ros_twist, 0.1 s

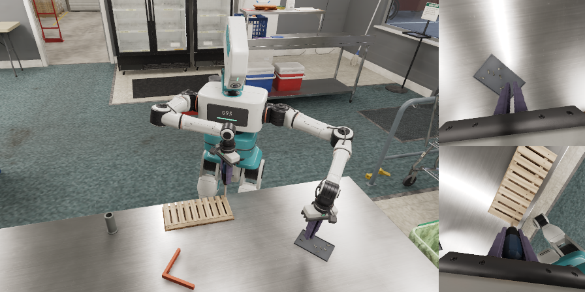R 332 56 155, 0 1 -100, -64 -77 0, 30. L 467 459 61, 1 -9 -100, 49 -87 9, 9. Base. Camera 1360 302 1035, -80 -22 -55, -28 96 3

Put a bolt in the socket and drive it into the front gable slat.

right_twist: {linear: {x: 0.000, y: 0.000, z: 0.000}, angular: {x: 0.00, y: 0.00, z: 0.00}}
right_gripper: {position: 0.000}
left_twist: {linear: {x: -0.014, y: 0.074, z: -0.055}, angular: {x: 0.26, y: 0.05, z: 0.33}}
left_gripper: {position: 0.009}
cmd_vel: {linear: {x: 0.000, y: 0.000}, angular: {z: 0.00}}
